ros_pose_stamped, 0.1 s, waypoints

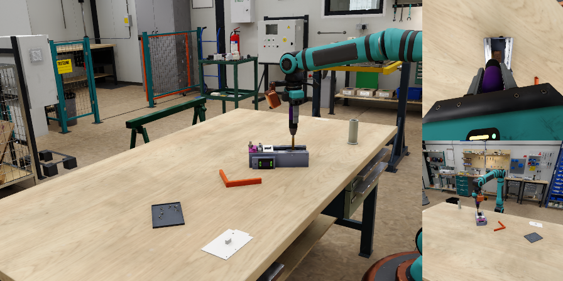R 615 -213 942, -2 -1 -100, -56 83 0, 35. Base. Camera 182 1325 1361, 45 -84 -30, -89 -45 -5
pose: {position: {x: 0.6155, y: -0.2131, z: 0.9418}, orientation: {x: 0.292, y: -0.956, z: 0.001, w: 0.010}}
gripper: {position: 0.0349}
base: {forward: 0.0000, left: 0.0000, turn_left: 0.000}

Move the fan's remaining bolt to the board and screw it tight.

pose: {position: {x: 0.6155, y: -0.2130, z: 0.9427}, orientation: {x: 0.293, y: -0.956, z: 0.002, w: 0.013}}
gripper: {position: 0.0000}
base: {forward: 0.0002, left: 0.0003, turn_left: 0.000}
